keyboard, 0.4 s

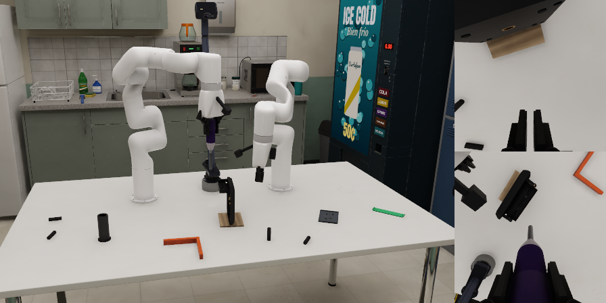R -62 399 1689, -1 100 0, -76 0 -65, 35. L 132 591 1678, -6 100 7, 21 -6 98, 7. Camera 785, 0 28 96, 100 0 0

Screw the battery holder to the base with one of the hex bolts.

R> d79 r2 w36 q12 x35 L> d62 f26 w3 i3 q31 l2 z2
